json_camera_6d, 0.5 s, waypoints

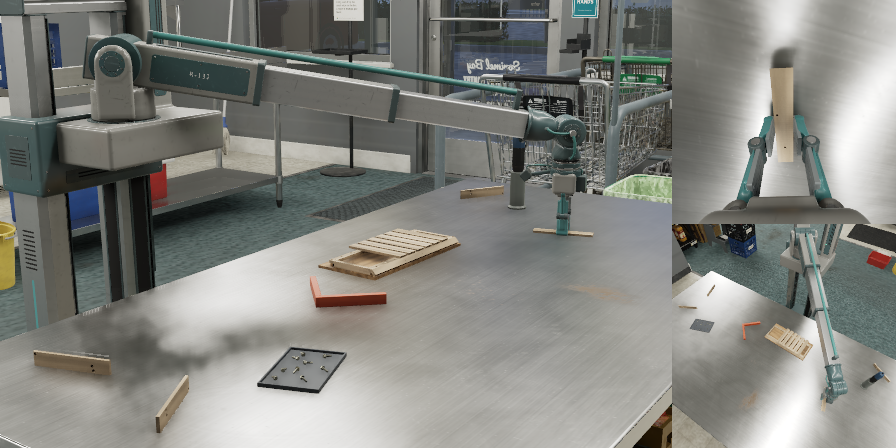R 534 8 2207, 1 97 24, 36 -23 90, 23. Base. Camera 578, -1 -97 -25
{"arm": {"position": [0.534, 0.008, 2.207], "rotation": [-0.932, -0.077, 0.354, 0.362, -0.232, 0.903], "gripper": 0.023}, "base": [0.000, 0.000, 0.000]}

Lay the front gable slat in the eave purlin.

{"arm": {"position": [0.504, -0.024, 2.192], "rotation": [-0.994, -0.019, 0.104, 0.106, -0.239, 0.965], "gripper": 0.020}, "base": [0.000, 0.000, 0.000]}
